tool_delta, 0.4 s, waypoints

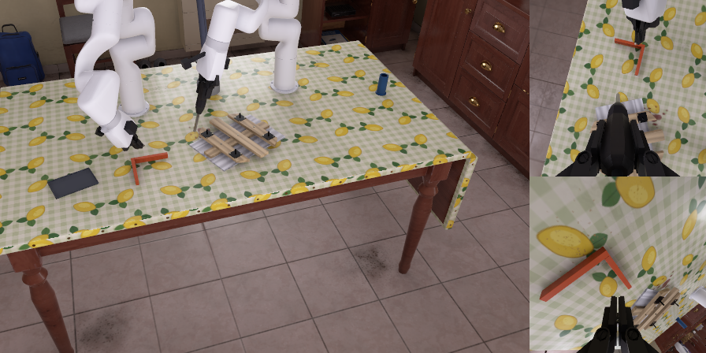R -417 1092 1437, 35 87 34, 16 -42 89, 2. L -177 911 1505, -28 94 -19, -53 2 85, 31. Camera 1961, 2 65 76, 100 -3 0

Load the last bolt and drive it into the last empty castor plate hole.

R441534523498487450498 L500500499500500500469
